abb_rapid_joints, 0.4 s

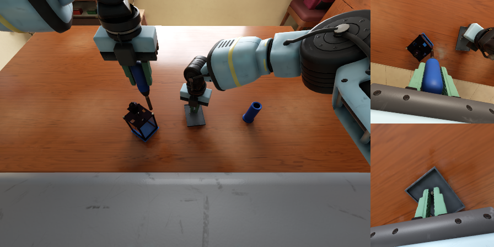R joints 119 4 -127 71 -73 57 78, 551 -40 775, 0 0 -100, -30 -95 0, 9. L joints 130 31 -92 105 103 -92 73, 468 115 1025, -1 0 -100, 0 -100 0, 31. Torso joints 412. Base. Head 0 60. Camera 178 0 1301, 50 0 -87, 0 -100 0
T_ROB_R: MoveAbsJ [119.2,4.4,-127.0,70.9,-73.1,56.8,78.2], vmax, fine, tool0;
T_ROB_R: g_MoveTo 9.1;
T_ROB_L: MoveAbsJ [130.2,31.4,-92.0,104.7,103.1,-92.3,73.1], vmax, fine, tool0;
T_ROB_L: g_MoveTo 31.3;
Set_torso [411.8];
Set_base [0.0,0.0,0.0];
Set_head [0.0,60.0];

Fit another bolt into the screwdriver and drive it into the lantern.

T_ROB_R: MoveAbsJ [119.4,4.9,-126.9,71.5,-73.3,56.8,78.2], vmax, fine, tool0;
T_ROB_R: g_MoveTo 0.1;
T_ROB_L: MoveAbsJ [130.3,31.3,-92.0,104.6,103.2,-92.4,73.1], vmax, fine, tool0;
T_ROB_L: g_MoveTo 0.0;
Set_base [0.0,-0.2,0.0];
Set_head [-0.2,59.9];
